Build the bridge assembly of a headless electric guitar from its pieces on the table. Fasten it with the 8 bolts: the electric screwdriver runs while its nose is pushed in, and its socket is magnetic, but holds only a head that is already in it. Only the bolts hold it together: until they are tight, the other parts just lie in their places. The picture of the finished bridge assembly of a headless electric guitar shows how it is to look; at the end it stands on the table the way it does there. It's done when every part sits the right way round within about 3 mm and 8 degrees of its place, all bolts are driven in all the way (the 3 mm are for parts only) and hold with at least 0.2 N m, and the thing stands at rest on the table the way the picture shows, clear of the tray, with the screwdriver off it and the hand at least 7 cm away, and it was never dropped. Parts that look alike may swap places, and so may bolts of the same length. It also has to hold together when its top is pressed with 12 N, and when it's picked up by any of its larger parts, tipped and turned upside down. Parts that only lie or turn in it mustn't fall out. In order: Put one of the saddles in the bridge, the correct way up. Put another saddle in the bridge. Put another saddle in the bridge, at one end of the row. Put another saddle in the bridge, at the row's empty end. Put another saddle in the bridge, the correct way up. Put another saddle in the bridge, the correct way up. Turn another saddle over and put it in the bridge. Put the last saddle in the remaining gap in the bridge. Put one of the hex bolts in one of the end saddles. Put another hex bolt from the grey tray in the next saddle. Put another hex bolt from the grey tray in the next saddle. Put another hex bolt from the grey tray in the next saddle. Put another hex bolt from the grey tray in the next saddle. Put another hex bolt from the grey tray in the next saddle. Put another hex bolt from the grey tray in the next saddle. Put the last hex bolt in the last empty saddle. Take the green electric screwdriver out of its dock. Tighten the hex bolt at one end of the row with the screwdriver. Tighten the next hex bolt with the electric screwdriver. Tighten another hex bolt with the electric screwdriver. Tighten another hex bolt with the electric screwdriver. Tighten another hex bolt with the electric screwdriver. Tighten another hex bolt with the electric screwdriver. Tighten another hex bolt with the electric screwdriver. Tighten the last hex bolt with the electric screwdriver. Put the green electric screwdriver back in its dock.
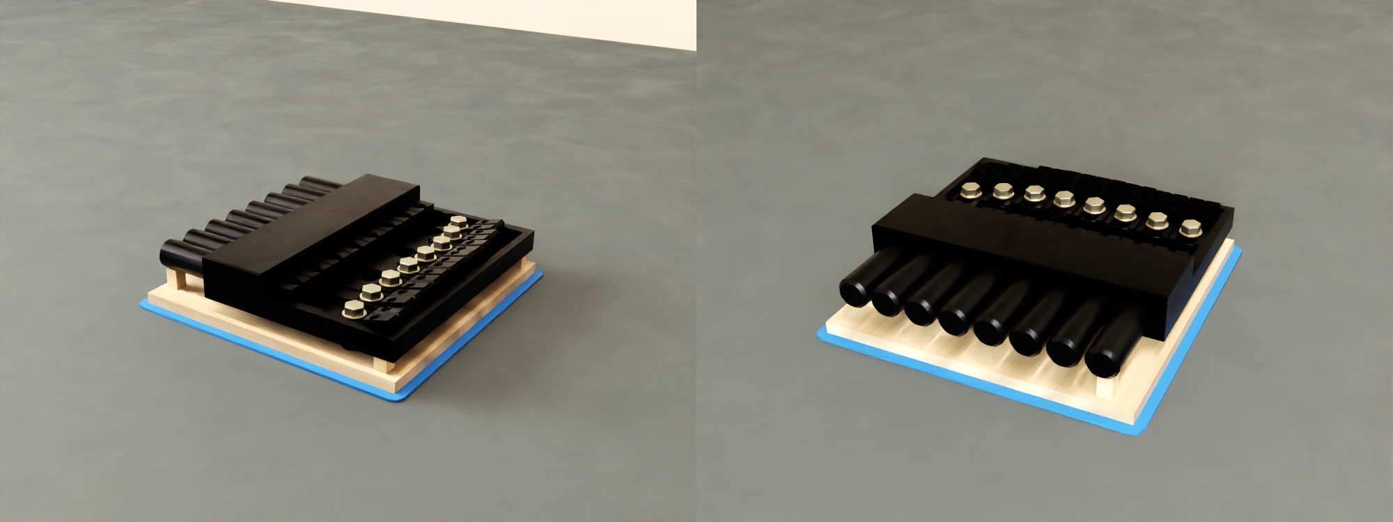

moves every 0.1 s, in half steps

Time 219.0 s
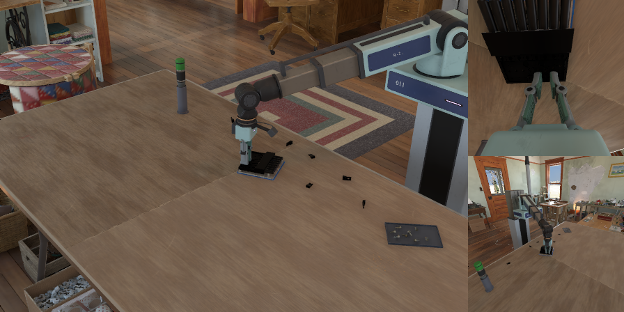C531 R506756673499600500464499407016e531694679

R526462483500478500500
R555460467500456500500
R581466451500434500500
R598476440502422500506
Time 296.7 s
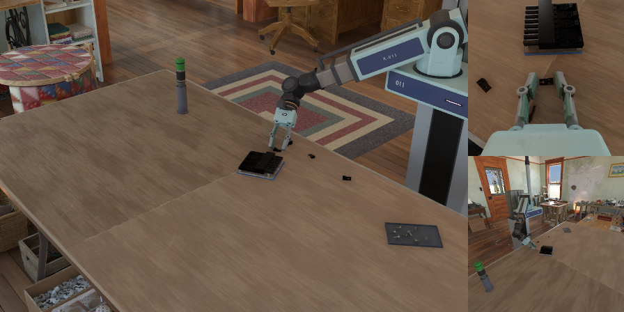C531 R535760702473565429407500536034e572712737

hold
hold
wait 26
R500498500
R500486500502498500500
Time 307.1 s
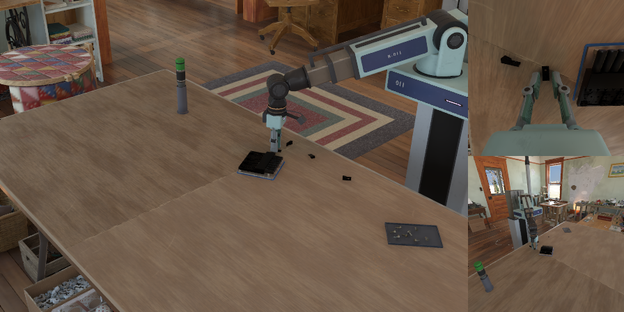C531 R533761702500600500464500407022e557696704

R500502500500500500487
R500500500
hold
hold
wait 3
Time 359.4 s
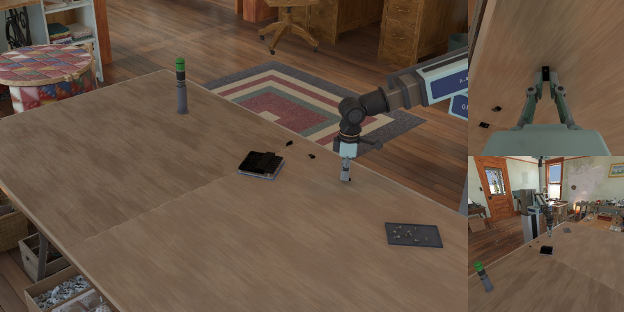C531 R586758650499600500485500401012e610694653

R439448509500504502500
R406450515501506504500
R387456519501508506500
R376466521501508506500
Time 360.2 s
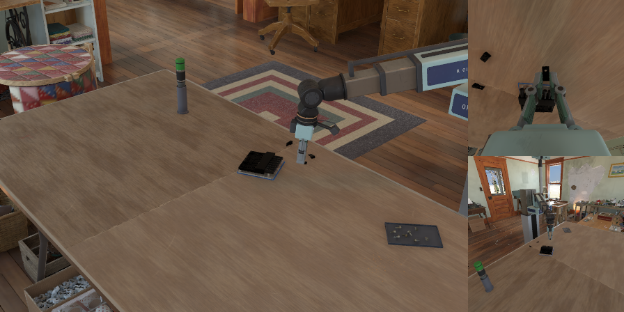C531 R551746657493600502477500403012e579685658

R368494529502510509500
R368498531502512509500
R369502534502512509500
R373508535504512511500
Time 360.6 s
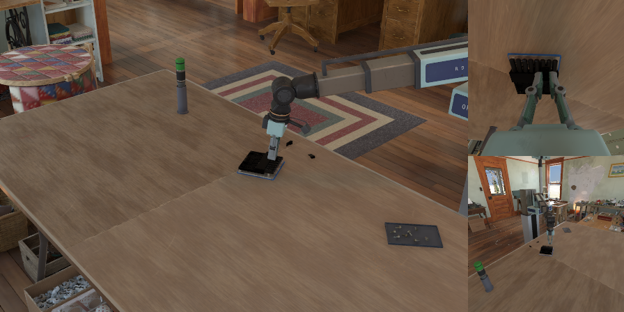C531 R526746663488599504470500405012e559685661

R381512536504512511500
R398520532504512509500
R420530525503510507500
R449534515
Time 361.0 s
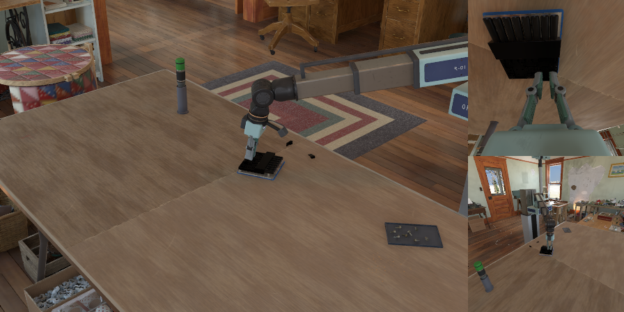C531 R509750668484599506464500407012e543689665

R473532508
R491522504
R498512502
hold
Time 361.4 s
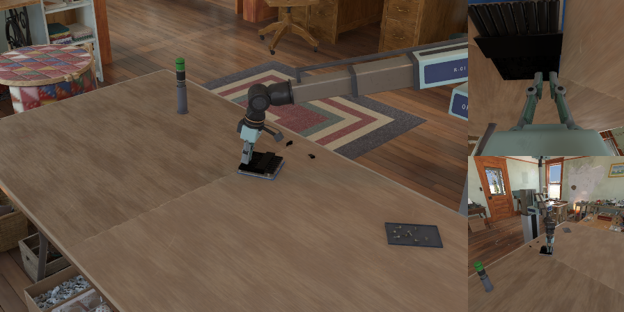C531 R507754669483598507463500407012e541693665

hold
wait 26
R500500500500500502500
R500500500497500503500
R500502500
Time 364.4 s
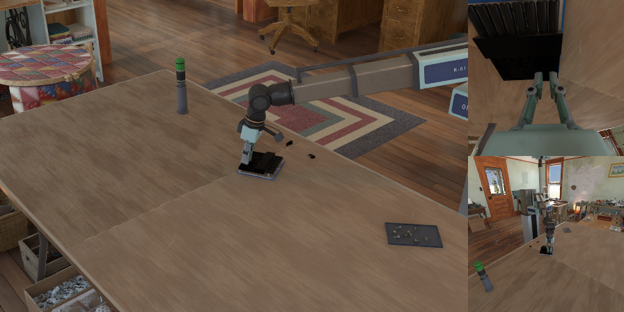C531 R507754669482598506463499407012e541693665

hold
R500502500
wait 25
R500500500502500502500
R500502500503498505500
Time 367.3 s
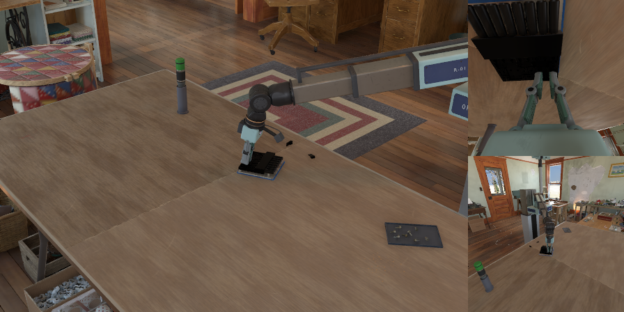C531 R507754669482598505463498407012e542693666

R500502500503498507500
hold
hold
hold
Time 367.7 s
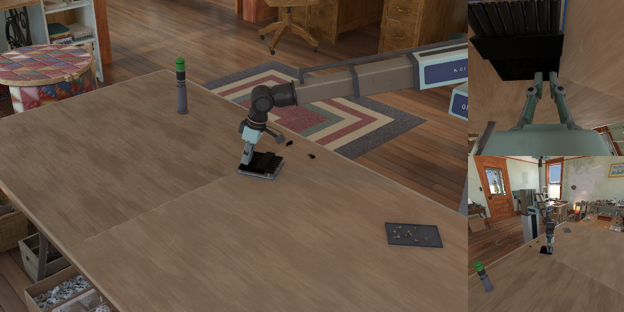C531 R507754669479598506464498407012e543694665

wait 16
R500500500505500503500
R500500498509500506500
hold
hold
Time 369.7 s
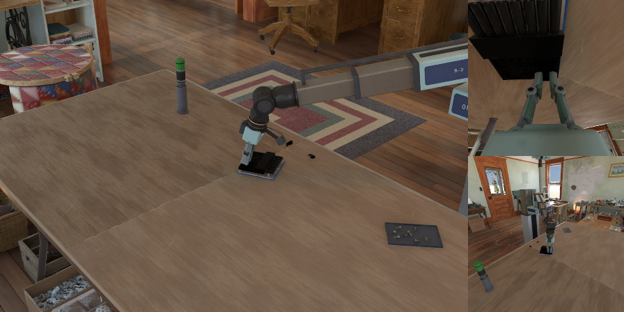C531 R507754669477597510464501407012e545694664

hold
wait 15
R500500500500500502500
R500500502497500503500
R500500502495500503500
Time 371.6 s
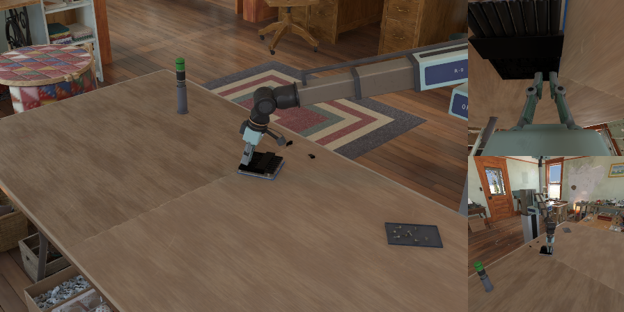C531 R507754669476596510464501407012e545694664

hold
hold
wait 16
R500502500
hold
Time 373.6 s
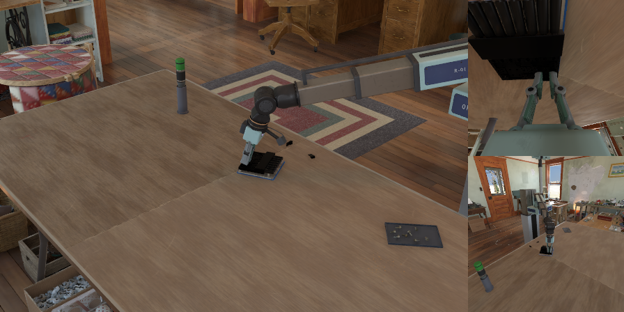C531 R507754669475596508464498407012e545694665

R500504500
R500506500
R500506500
R500506500
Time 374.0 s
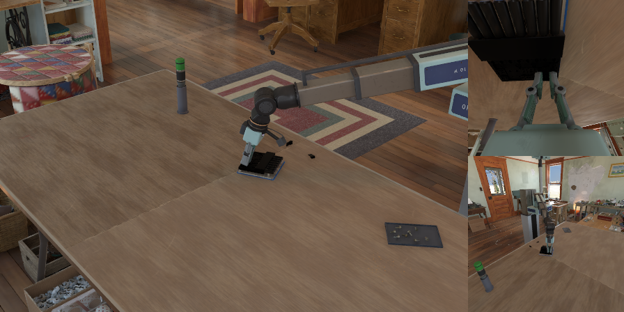C531 R507755669475596508464498407012e545695665

hold
hold
hold
hold
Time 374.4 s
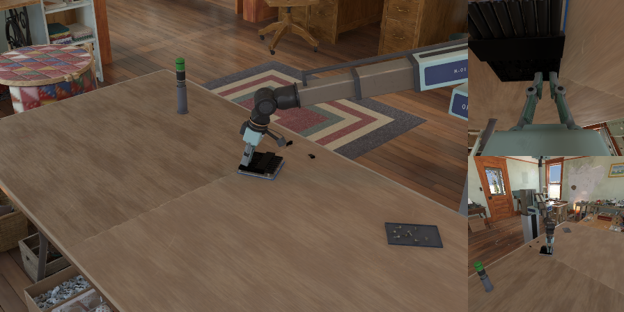C531 R507755669475596508464498407012e545695665

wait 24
R500498500
R500496500
R500492500
R500492500
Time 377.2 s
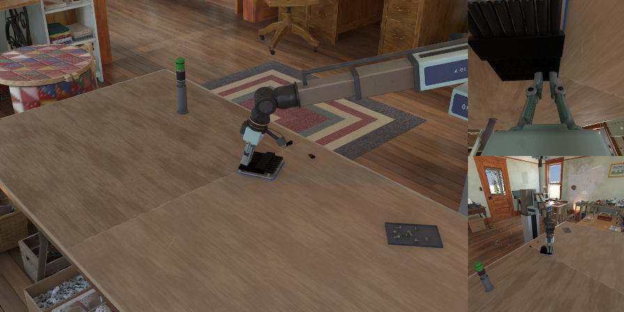C531 R507754669475596508464498407012e545695665

hold
hold
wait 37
R500492500
R498480500
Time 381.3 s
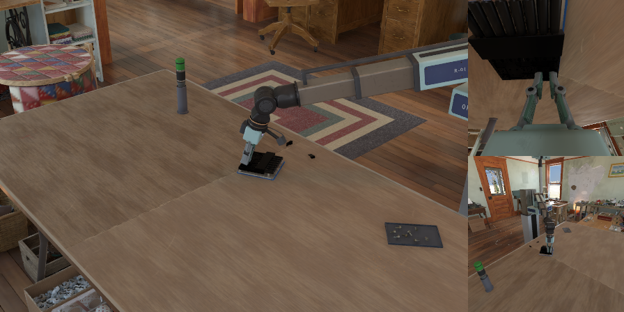C531 R507754669475596508464498407012e545694665

R485470503498506498500
R461470508496514491500
R433482513493524486500
R414500517489530483500
